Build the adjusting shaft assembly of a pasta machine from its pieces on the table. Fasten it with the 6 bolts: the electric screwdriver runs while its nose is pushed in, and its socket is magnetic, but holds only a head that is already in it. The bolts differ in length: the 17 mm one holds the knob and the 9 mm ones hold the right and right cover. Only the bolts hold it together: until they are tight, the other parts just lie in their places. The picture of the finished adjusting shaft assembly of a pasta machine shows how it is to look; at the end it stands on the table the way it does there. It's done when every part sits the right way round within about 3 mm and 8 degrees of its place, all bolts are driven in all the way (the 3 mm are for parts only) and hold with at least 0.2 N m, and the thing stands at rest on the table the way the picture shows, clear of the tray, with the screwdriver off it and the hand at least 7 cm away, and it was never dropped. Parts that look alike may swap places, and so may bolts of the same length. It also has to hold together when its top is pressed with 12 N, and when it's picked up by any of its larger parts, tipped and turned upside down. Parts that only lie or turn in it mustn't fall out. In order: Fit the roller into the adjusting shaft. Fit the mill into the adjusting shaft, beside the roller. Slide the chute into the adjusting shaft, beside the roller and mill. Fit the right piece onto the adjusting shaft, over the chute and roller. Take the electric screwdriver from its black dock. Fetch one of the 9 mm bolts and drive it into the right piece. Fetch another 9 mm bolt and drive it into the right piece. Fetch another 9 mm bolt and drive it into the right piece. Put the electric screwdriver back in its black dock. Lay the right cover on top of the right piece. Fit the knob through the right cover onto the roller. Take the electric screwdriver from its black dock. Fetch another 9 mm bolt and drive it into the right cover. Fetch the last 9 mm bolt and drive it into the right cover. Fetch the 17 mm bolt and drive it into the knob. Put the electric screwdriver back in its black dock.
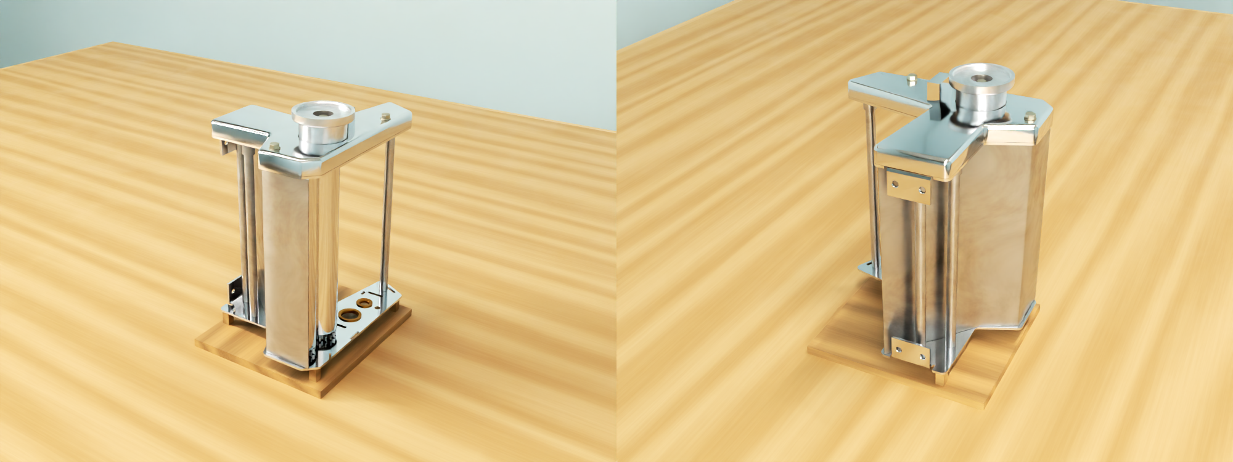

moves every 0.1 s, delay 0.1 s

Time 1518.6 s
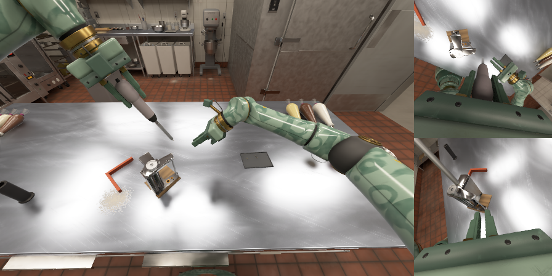C544 R488598340428569498519522596010e585562296 L453548333537592507580464548034e386528282 E500544

R511508503487513495500 L509503495498500509500
R512507504488514495500 L509501494498500509500
R512508503488514495500 L508502494498500509500
R512507503488514495500 L508502494498500509500
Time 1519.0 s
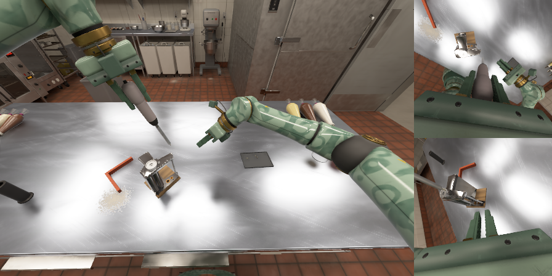C544 R493601341432574499539537584010e586561295 L457548331525597504584476549034e391523285 E500544

R512508503488514495500 L508502494498500509500
R512508503488514495500 L508502494498500509500
R513507503489514495500 L507503495499500508500
R513507503489514495500 L507505495499500508500
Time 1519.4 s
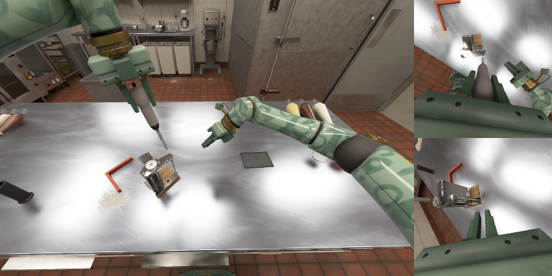C544 R498604343437578499558548566010e587560295 L460550329511599502586490549034e396518288 E500544

R512507503489514495500 L507507496498500507500
R511507503489515495500 L506507497498500506500
R511508503490515495500 L504508497499500504500
R512508503490515495500 L502509497
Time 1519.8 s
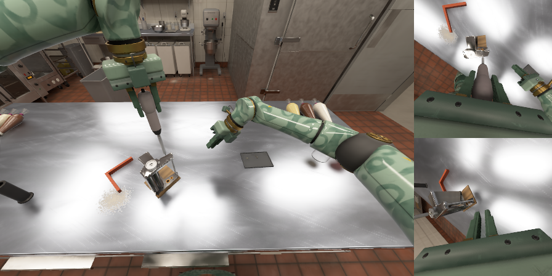C544 R503607344442581499572552546010e588559295 L462553328502600500587499549034e402516290 E500544

R512508503490515495500 L500510498
R512508504490516495500 L499509499
R512507504491516495500 L500505500
R512507503491516495500
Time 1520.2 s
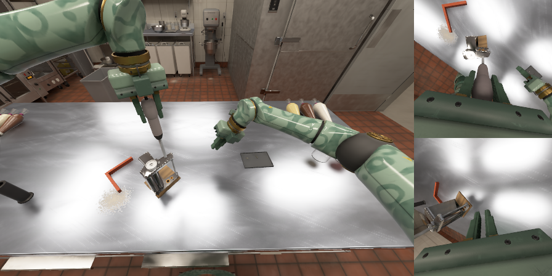C544 R509611346448585499584551517010e588559295 L463558327500600499587500549034e401518291 E500544

R513507503491516495500
R512507504492516495500
R512507504492516495500
R512507504492516495500
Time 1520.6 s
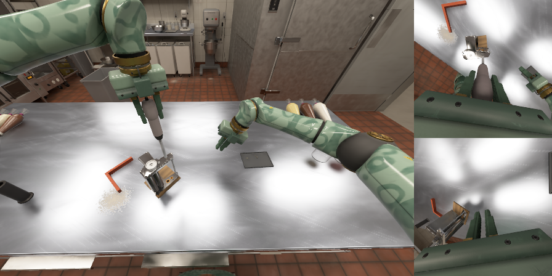C544 R513614348453588499588547493010e588559295 L463558327500600499587500549034e401519291 E500544

R513508503492517495500
R512508502493517495500
R512508502493517495500
R512507503493517496500
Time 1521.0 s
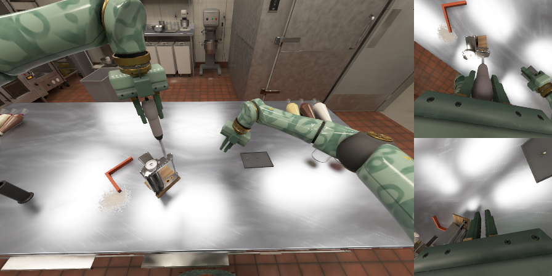C544 R519618349459591499586538467010e588559295 L463558327500600499587500549034e402519291 E500544

R512506503493517496500
R512507503494517495500
R512507503494517495500
R511508503494517495500
